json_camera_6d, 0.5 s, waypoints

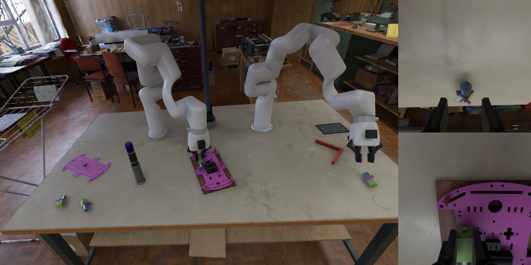R 2 114 1028, 3 82 57, 97 -17 19, 18. L 723 107 904, 0 100 -2, 99 0 -13, 40. Camera 724, -8 -83 -55
{"right": {"position": [0.002, 0.114, 1.028], "rotation": [-0.253, -0.541, 0.802, 0.967, -0.167, 0.192], "gripper": 0.018}, "left": {"position": [0.723, 0.107, 0.904], "rotation": [0.135, 0.016, 0.991, 0.991, -0.004, -0.135], "gripper": 0.040}}

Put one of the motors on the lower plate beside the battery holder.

{"right": {"position": [0.001, 0.115, 1.030], "rotation": [-0.249, -0.514, 0.821, 0.966, -0.190, 0.174], "gripper": 0.033}, "left": {"position": [0.723, 0.107, 0.903], "rotation": [0.135, 0.016, 0.991, 0.991, -0.004, -0.135], "gripper": 0.040}}
